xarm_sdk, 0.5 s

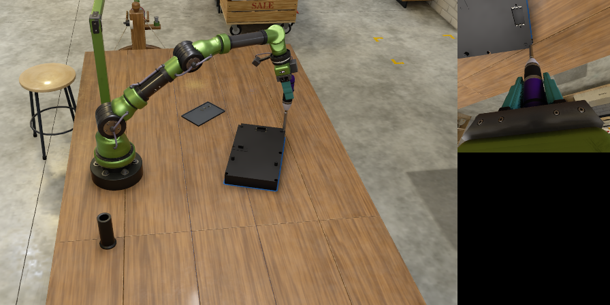R 602 142 958, 29 -7 -95, 26 97 1, 39. Camera 143 -1389 1902, 13 78 -61, 99 -14 3
arm.set_servo_cartesian([602.5, 141.6, 958.2, 179.6, 17.6, 165.0])
arm.set_gripper_position(356)

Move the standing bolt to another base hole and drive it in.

arm.set_servo_cartesian([606.2, 140.3, 959.3, 180.1, 17.3, 165.1])
arm.set_gripper_position(265)
